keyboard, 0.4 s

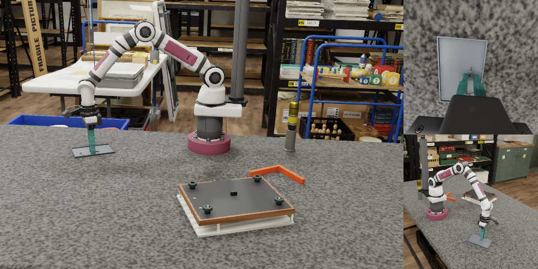R -388 593 1491, 3 100 2, 42 0 -91, 11. Camera 608, 1 33 94, 100 -4 0

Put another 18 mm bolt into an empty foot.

> r2 x11
